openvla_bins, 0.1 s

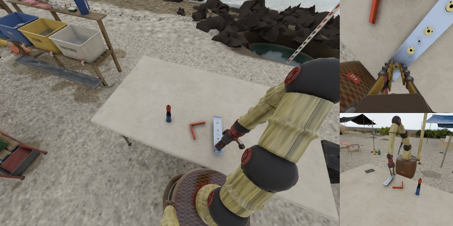R 352 235 903, -13 60 79, 83 -36 41, 21. Base. Camera 961, 0 -53 -85

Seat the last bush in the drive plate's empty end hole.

128 128 128 129 128 129 33 128 128 128
